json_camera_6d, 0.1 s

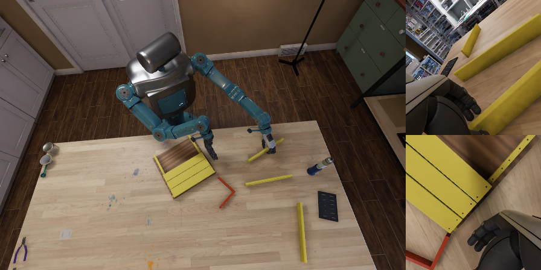R 71 129 1072, 48 87 -7, -7 12 99, 45, tips 15 17 125, 21 76 126, 4 77 125. L 400 91 1176, 10 52 85, -51 -70 49, 27, tips 15 -25 124, 21 -68 125, 4 -68 125. Base. Camera 1157, -6 -45 -89
{"right": {"position": [0.071, 0.129, 1.072], "rotation": [-0.873, 0.473, -0.121, -0.071, 0.122, 0.990], "gripper": 0.045, "thumb": [0.015, 0.017, 0.125], "index": [0.021, 0.076, 0.126], "middle": [0.004, 0.077, 0.125]}, "left": {"position": [0.400, 0.091, 1.176], "rotation": [-0.852, 0.486, -0.194, -0.514, -0.704, 0.491], "gripper": 0.027, "thumb": [0.015, -0.025, 0.124], "index": [0.021, -0.068, 0.125], "middle": [0.004, -0.068, 0.125]}, "base": [0.000, 0.000, 0.000]}

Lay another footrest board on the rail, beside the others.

{"right": {"position": [0.071, 0.129, 1.072], "rotation": [-0.873, 0.473, -0.121, -0.071, 0.122, 0.990], "gripper": 0.045, "thumb": [0.015, 0.016, 0.125], "index": [0.021, 0.076, 0.126], "middle": [0.004, 0.076, 0.126]}, "left": {"position": [0.400, 0.092, 1.178], "rotation": [-0.852, 0.486, -0.194, -0.514, -0.703, 0.491], "gripper": 0.028, "thumb": [0.015, -0.025, 0.125], "index": [0.021, -0.068, 0.125], "middle": [0.004, -0.068, 0.125]}, "base": [0.000, 0.000, 0.000]}
